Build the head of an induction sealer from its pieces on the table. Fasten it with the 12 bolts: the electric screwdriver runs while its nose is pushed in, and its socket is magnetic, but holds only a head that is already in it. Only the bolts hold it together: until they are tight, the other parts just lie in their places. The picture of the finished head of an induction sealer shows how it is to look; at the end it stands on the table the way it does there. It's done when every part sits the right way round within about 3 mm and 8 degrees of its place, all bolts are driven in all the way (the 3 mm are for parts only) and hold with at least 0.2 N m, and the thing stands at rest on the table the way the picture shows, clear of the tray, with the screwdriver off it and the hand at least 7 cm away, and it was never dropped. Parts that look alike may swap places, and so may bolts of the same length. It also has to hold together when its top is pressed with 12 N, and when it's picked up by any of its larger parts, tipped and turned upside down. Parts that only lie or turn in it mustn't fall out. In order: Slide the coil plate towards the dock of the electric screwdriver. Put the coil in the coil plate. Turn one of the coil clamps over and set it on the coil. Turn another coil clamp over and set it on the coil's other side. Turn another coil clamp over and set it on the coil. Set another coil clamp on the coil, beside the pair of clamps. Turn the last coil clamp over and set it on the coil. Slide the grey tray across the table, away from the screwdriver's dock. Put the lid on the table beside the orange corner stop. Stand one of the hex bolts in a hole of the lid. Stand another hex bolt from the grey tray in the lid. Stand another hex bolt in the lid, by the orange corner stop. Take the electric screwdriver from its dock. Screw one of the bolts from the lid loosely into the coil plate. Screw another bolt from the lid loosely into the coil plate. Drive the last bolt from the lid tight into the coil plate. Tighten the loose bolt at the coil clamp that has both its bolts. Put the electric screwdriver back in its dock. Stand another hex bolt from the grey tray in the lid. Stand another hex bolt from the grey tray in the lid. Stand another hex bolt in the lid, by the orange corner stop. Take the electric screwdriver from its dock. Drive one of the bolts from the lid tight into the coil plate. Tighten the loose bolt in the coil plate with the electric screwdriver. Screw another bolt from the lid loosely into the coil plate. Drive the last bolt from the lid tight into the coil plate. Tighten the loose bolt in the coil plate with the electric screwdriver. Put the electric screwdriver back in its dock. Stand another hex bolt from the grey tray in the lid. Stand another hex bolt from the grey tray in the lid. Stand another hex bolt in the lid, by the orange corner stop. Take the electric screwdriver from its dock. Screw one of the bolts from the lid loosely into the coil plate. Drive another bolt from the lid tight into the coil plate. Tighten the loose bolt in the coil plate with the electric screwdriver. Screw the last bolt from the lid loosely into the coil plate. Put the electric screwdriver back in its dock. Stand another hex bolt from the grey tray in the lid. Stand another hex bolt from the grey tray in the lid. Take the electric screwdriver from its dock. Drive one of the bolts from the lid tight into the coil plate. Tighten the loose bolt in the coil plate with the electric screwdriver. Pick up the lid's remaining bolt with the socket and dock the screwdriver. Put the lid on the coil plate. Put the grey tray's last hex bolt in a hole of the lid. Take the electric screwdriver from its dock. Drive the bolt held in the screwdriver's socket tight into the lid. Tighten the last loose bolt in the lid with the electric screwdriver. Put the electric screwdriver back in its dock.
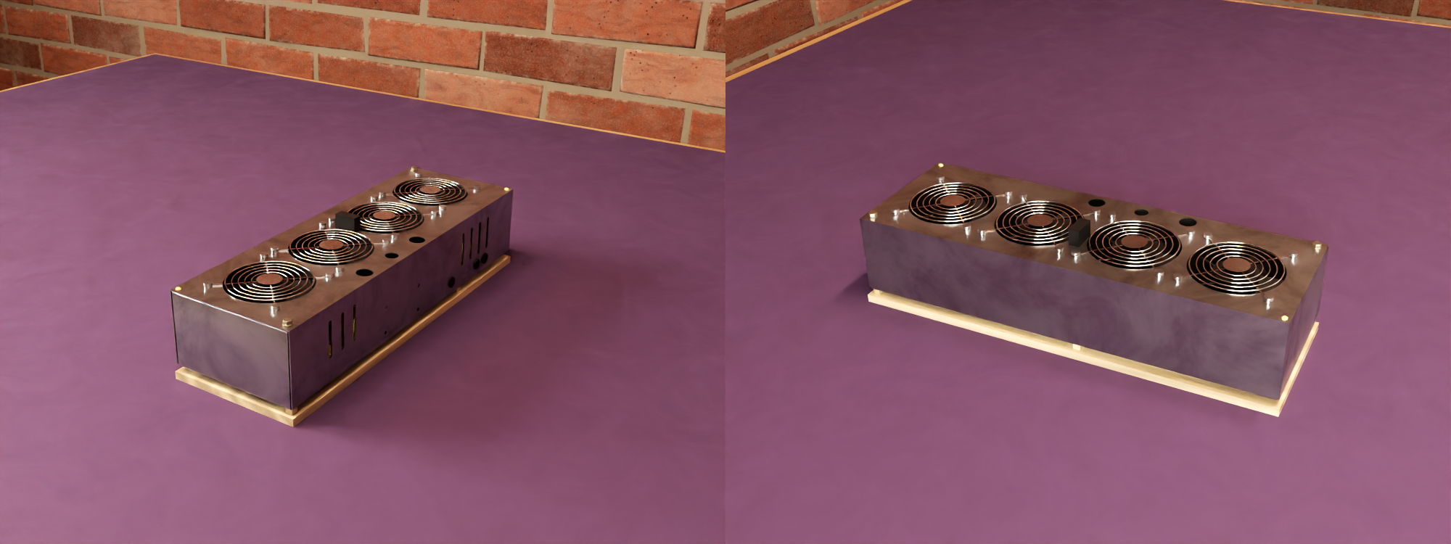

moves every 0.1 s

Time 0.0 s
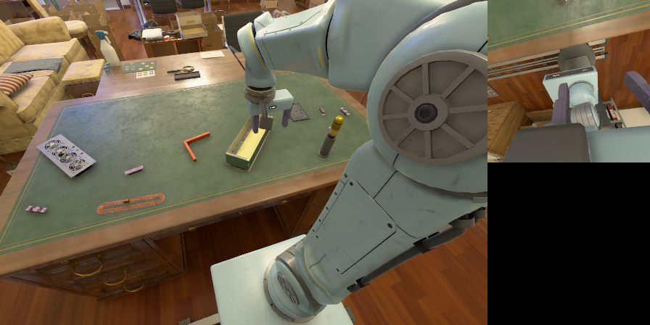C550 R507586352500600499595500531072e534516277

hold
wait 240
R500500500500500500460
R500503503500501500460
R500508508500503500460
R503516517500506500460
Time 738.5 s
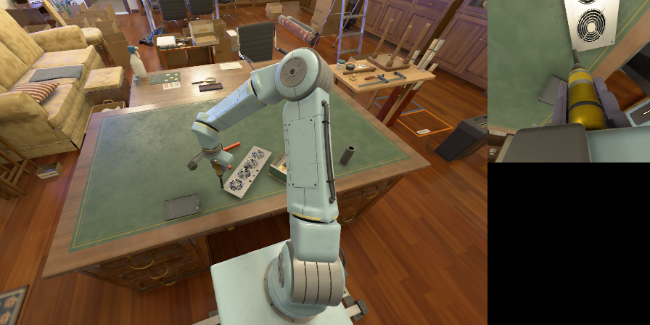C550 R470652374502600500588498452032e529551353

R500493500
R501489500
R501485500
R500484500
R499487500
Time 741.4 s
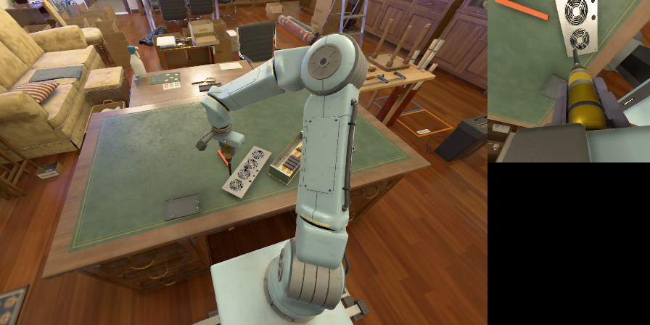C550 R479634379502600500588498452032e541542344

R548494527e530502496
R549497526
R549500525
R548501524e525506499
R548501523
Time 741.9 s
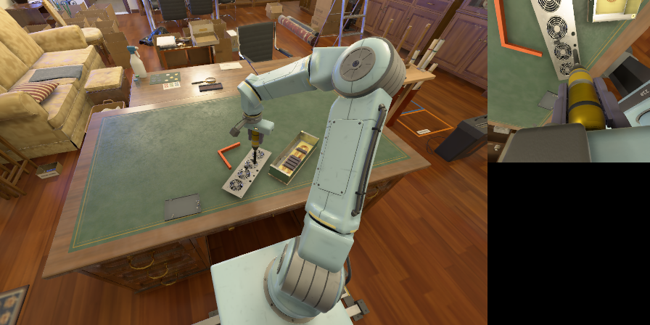C550 R508632395502600499588498452032e557544342

R548500523
R547499524e522510501
R547500526
R546501525499500499500
R542500523
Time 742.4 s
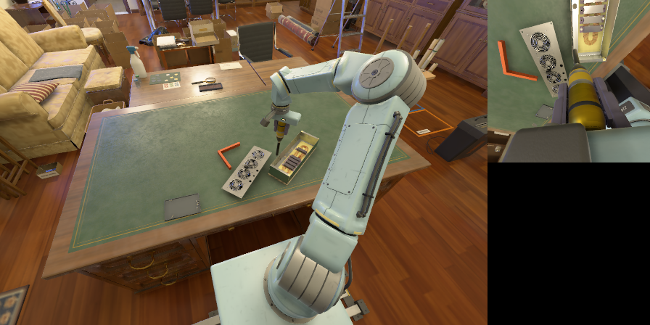C550 R531633407502600499588498452032e568549343

R535501519e514512505
R527503515
R515507508
R505513503
R501522500
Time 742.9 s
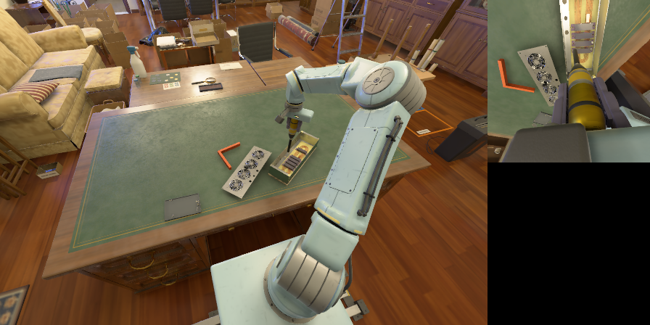C550 R546637415502600498588497452032e573555346

R500526499
R499522499
R499514500
hold
R500500500
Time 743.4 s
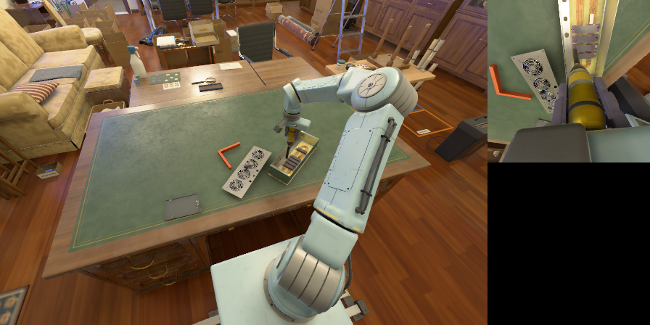C550 R545647415502600498588497452032e573559349

hold
hold
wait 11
R500501500
R500504500
R501506500
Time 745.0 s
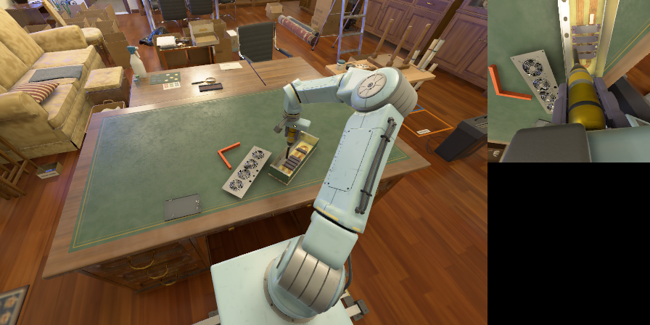C550 R545648415502600498588497452032e574560349

R501505500
R501503500
R500503500
R500502500
R500502500
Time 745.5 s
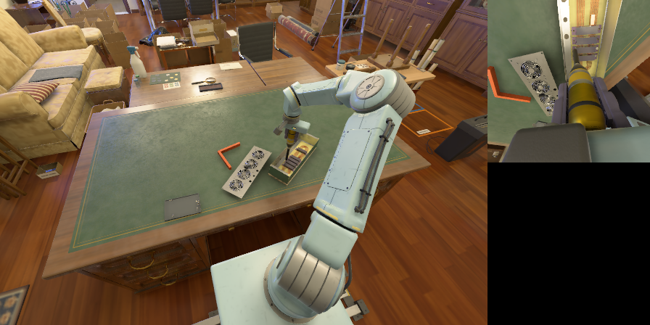C550 R546650415502600498588497452032e574561350

R500502499
hold
R500501500e503503500
hold
R500501500
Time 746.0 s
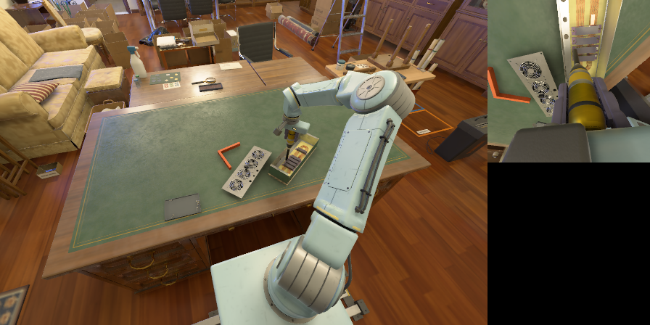C550 R546651415502600498588497452032e574562350

hold
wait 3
R499500500
R499498500
R499498501
hold
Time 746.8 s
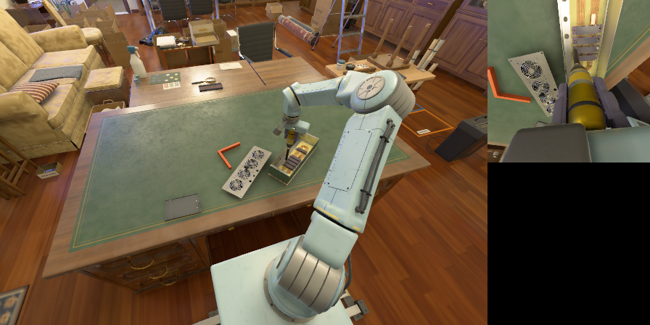C550 R545650415502600498588497452032e574561350

R499500501
R500501500
R500501500
hold
R500500500
hold
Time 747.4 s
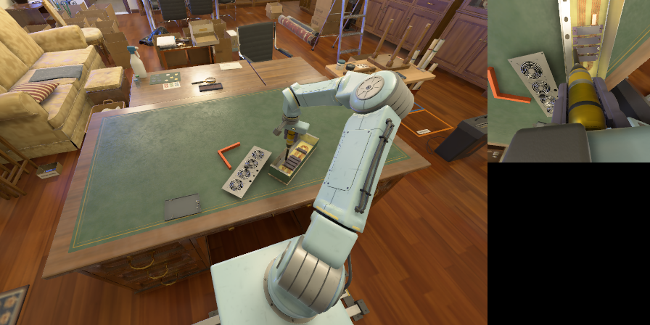C550 R545651415502600498588497452032e574562350

hold
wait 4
R501500499
R501501499
R501502499
R501502499
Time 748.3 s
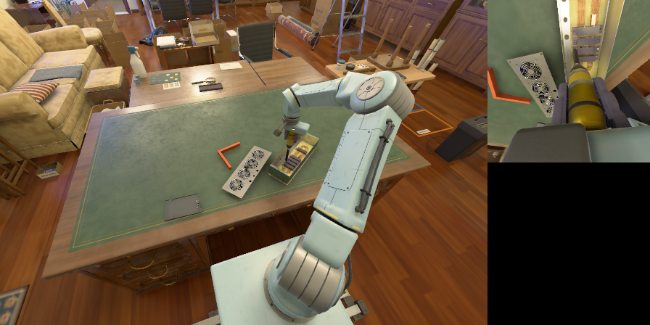C550 R545652415502600499588497452032e575562350

R500503499
R500505500
R500506500
R500505500
hold
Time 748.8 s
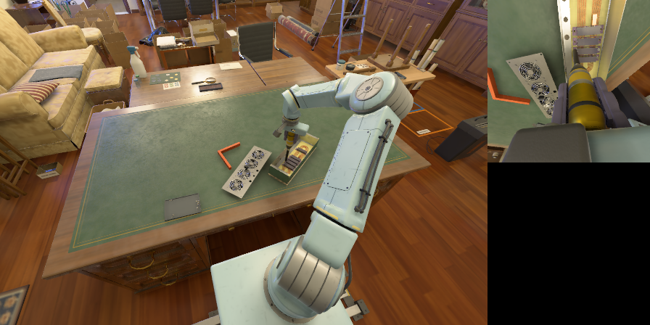C550 R545653415502600499588498452032e574563351

hold
hold
hold
hold
hold
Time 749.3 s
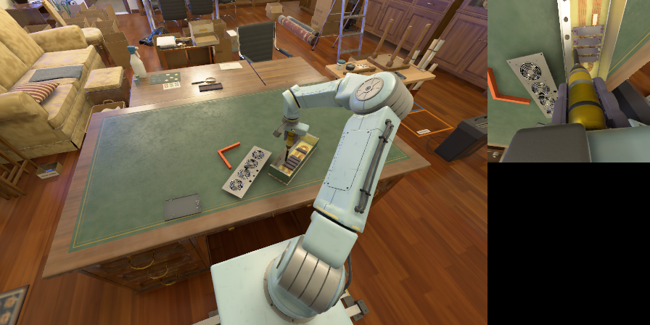C550 R545653415502600499588498452032e575563351

hold
hold
hold
hold
hold
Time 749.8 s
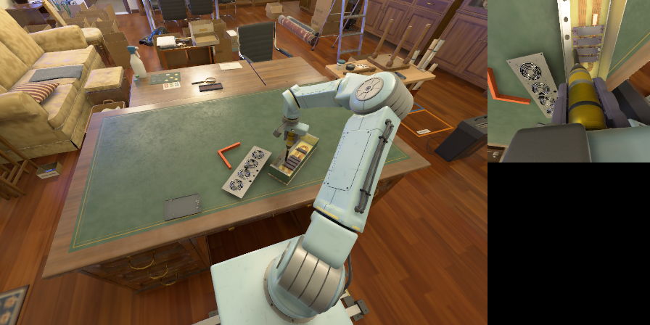C550 R545653415502600499588498452032e575563351

hold
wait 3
R500504500
R500505501
hold
hold
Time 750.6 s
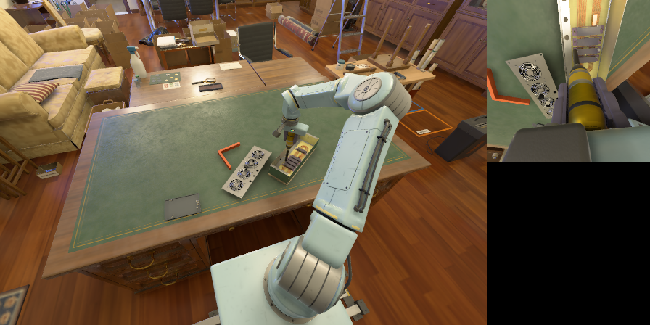C550 R545653416503600498588497452032e574563351

hold
hold
R500504500
hold
hold
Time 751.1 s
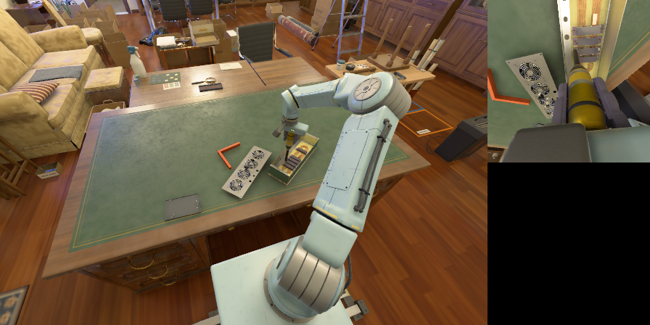C550 R545653415503600498588497452032e574563351

R500505500
hold
hold
hold
hold
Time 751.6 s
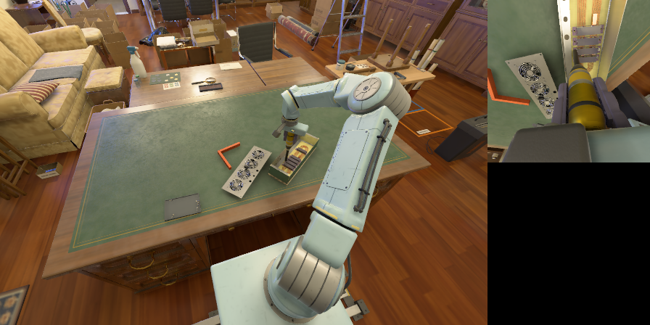C550 R545653415503600498588497452032e574563351

hold
R500504501
hold
hold
hold
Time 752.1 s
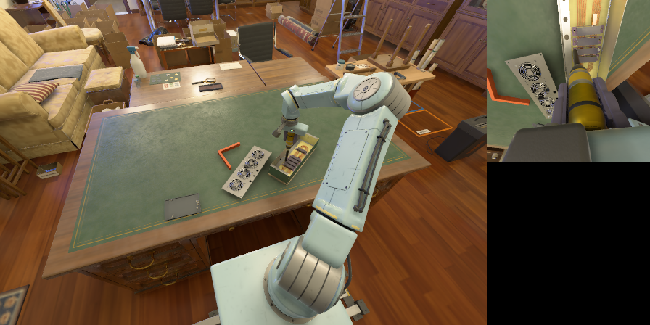C550 R545653416503600498588497452032e574563352

hold
hold
hold
hold
hold
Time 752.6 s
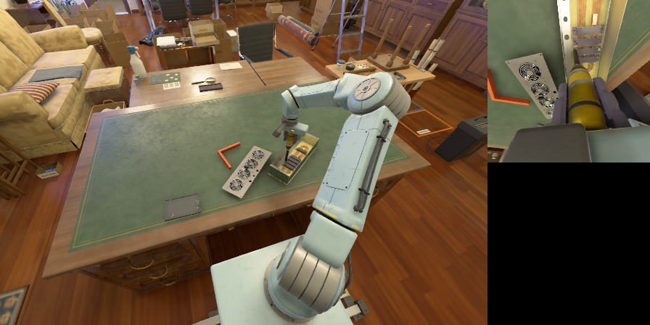C550 R545653416503600498588497452032e574563352

hold
hold
hold
hold
R500501500
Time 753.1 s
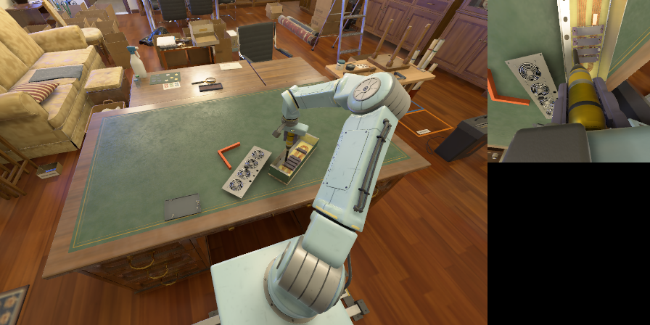C550 R545653416503600498588497452032e574563352

R501498499
R501497499
hold
R500501500
R500504500
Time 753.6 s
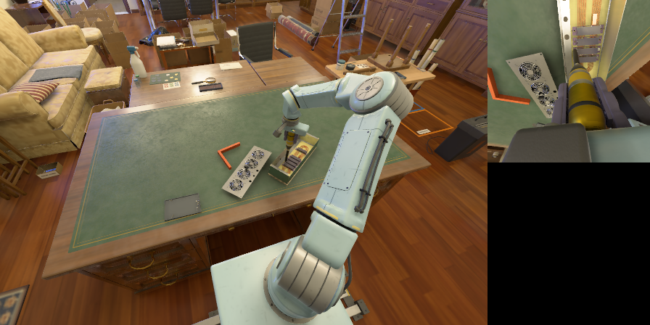C550 R545653415502600499588498452032e574562351

R500505500
hold
hold
hold
hold
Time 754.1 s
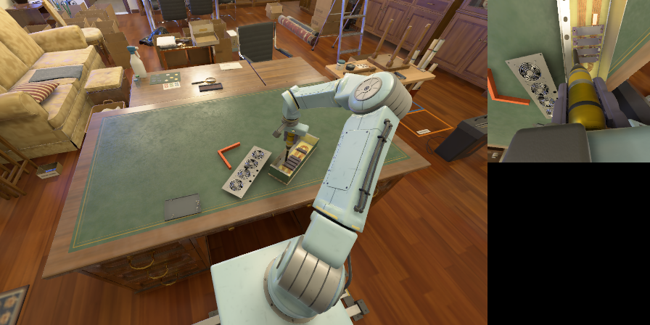C550 R545653415502600498588497452032e574563351

hold
hold
hold
hold
hold
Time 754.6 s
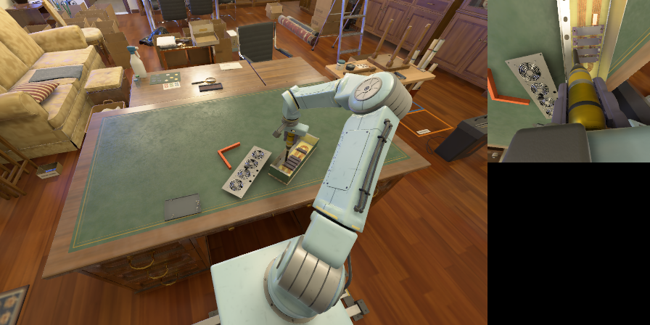C550 R545653415502600498588497452032e574563351

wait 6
R500502500
R500500500
R500498500
hold
R500500500
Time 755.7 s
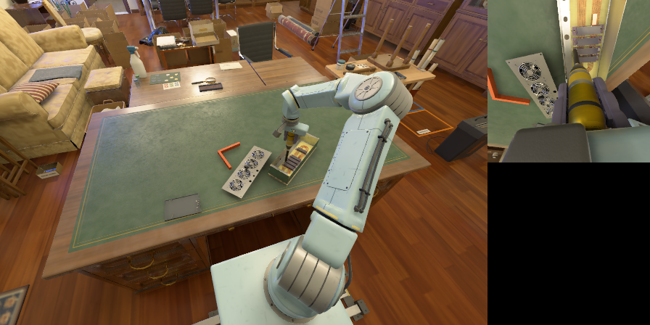C550 R545653415502600498588497452032e574562351

R500503500
R500505500
hold
hold
hold
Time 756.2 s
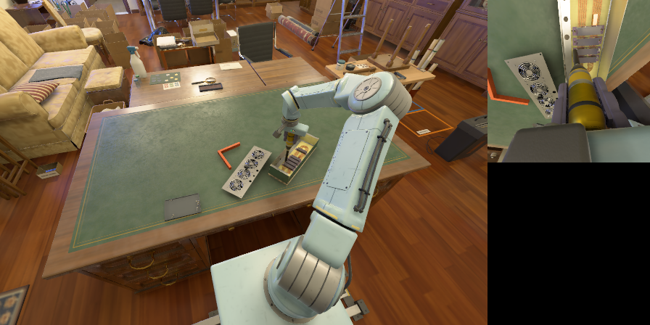C550 R545654415502600498588497453032e574563351

hold
hold
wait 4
R500500500
R500497500
R501496500
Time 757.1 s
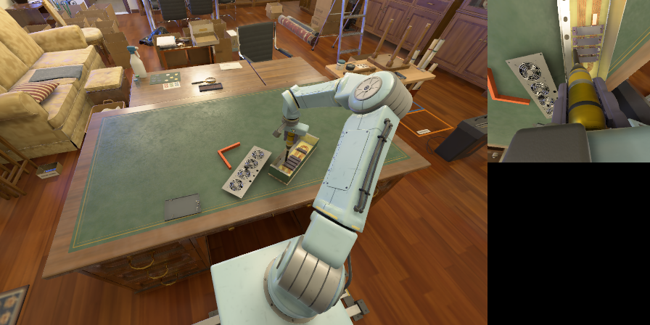C550 R545653415502600498588497452032e574562351

R500496500
hold
R500497500
hold
hold
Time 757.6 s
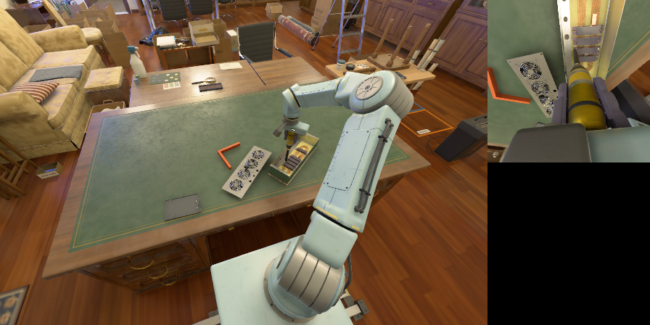C550 R545652415502600498588497452032e574562350

R500499500
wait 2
R500498499
R500495499
R504492497
R511492492e511494489
R518493486501500501500
